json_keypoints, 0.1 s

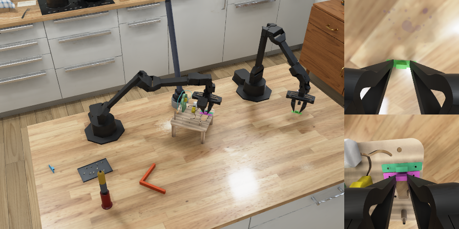R 253 41 115, 0 -3 -100, 68 74 -2, 17. L 334 583 17, 0 0 -100, -73 -68 0, 28. Camera 1589 -671 1310, -73 28 -63, 37 93 -1
{"right": {"points": [253.0, 44.7, 234.9, 240.5, 27.9, 115.3, 265.3, 55.0, 114.6]}, "left": {"points": [333.9, 582.9, 137.4, 316.4, 566.3, 17.4, 351.7, 599.4, 17.4]}}

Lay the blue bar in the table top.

{"right": {"points": [253.1, 45.1, 234.9, 242.0, 29.7, 115.3, 263.9, 53.4, 114.6]}, "left": {"points": [334.0, 583.0, 137.3, 320.0, 569.7, 17.4, 348.1, 596.0, 17.3]}}
